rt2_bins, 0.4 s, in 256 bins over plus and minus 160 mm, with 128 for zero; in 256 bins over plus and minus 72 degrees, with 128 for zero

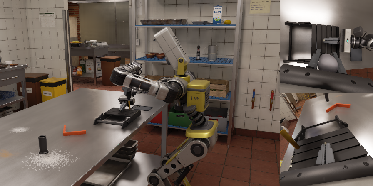R 470 13 55, 4 88 -47, 100 -4 0, 2. L 406 40 192, 42 -19 -89, -17 -98 13, 34. Base. Camera -442 1716 653, 40 -89 -24, -91 -41 -1

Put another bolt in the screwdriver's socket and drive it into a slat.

0 128 128 128 128 128 128 255 168 150 127 110 129 128 198 128 128 128
